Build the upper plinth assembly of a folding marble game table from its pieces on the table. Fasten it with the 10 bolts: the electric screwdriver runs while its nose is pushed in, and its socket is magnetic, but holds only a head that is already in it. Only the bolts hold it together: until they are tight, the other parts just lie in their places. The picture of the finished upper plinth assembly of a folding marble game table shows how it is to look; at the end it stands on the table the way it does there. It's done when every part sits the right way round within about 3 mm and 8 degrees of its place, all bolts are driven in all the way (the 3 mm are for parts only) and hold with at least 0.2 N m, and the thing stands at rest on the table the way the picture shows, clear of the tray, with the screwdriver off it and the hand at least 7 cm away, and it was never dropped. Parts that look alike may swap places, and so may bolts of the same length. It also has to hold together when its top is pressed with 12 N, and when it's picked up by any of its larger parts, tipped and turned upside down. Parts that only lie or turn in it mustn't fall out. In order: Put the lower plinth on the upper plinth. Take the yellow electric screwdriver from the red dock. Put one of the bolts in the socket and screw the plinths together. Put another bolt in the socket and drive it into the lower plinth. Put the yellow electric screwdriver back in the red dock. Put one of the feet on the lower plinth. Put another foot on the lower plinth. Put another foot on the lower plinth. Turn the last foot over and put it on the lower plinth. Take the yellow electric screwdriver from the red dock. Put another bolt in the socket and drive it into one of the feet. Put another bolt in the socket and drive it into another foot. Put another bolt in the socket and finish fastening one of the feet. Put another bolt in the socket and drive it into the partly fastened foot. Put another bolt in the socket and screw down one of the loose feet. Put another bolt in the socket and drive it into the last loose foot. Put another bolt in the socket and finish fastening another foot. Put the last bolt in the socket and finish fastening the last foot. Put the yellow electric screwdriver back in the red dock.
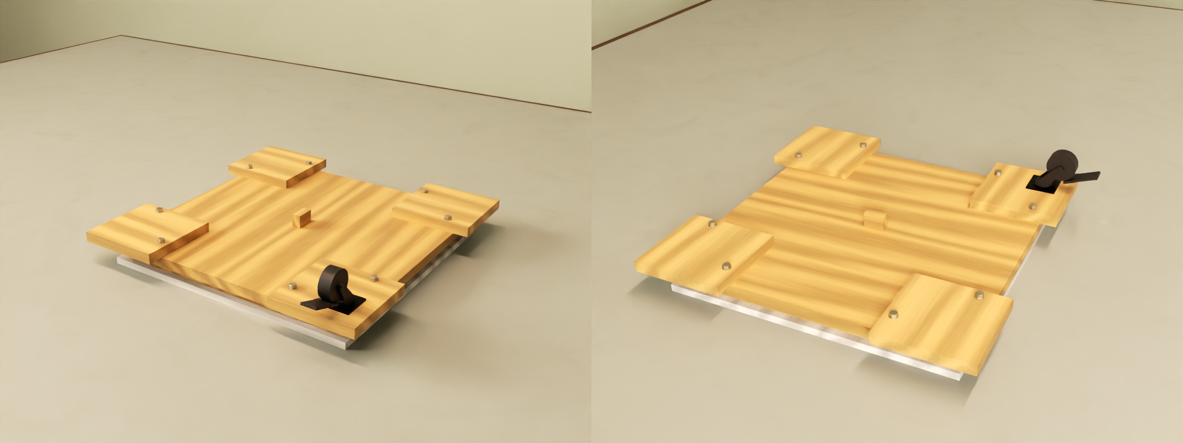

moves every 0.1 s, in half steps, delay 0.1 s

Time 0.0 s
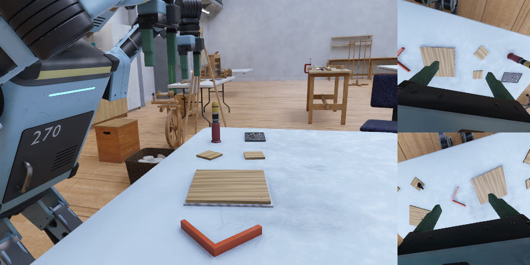C514 R479503423499600500531500595110e446483363 L493515504500600501531499595110e451465568

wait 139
B504498500
B515493500
B529486500
B539481500
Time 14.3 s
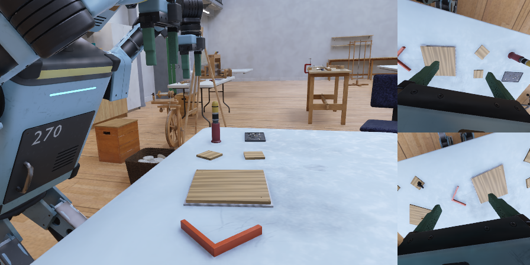C514 R481502421500600499531501595110e448483361 L495515502501600500531500595110e453465566

B540480500
B533484500
B518491500
hold
